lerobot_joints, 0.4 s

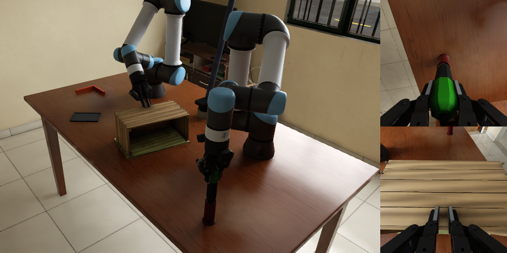R joints 15 -4 139 159 50 125, 389 -34 943, 14 70 -70, 98 -19 0, 14. L joints -33 6 105 111 90 -134, 562 589 967, 0 0 -100, -98 19 0, 33. Camera 1223 1163 1638, -60 -63 -49, -74 67 4
{"right_j1.pos": 14.9, "right_j2.pos": -3.7, "right_j3.pos": 138.8, "right_j4.pos": 159.4, "right_j5.pos": 50.3, "right_j6.pos": 124.8, "right_grip.pos": 17, "left_j1.pos": -33.3, "left_j2.pos": 6.1, "left_j3.pos": 104.7, "left_j4.pos": 111.1, "left_j5.pos": 89.7, "left_j6.pos": -134.1, "left_grip.pos": 38}

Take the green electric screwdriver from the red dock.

{"right_j1.pos": 15.0, "right_j2.pos": -3.4, "right_j3.pos": 138.8, "right_j4.pos": 159.5, "right_j5.pos": 50.5, "right_j6.pos": 124.9, "right_grip.pos": 17, "left_j1.pos": -33.3, "left_j2.pos": 5.2, "left_j3.pos": 102.8, "left_j4.pos": 108.2, "left_j5.pos": 89.7, "left_j6.pos": -134.1, "left_grip.pos": 27}
